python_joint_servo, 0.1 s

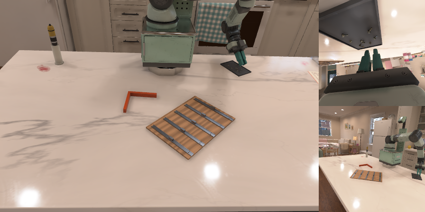R joints -76 76 41 110 -108 88 167, 13 423 46, 70 29 -65, -38 93 0, 12. Camera 1154 -93 649, -78 5 -62, 3 100 4
arm.servo_j([-1.326, 1.327, 0.719, 1.928, -1.892, 1.529, 2.912])
arm.gripper.move(0.012)

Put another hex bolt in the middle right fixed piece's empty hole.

arm.servo_j([-1.332, 1.332, 0.714, 1.927, -1.895, 1.535, 2.924])
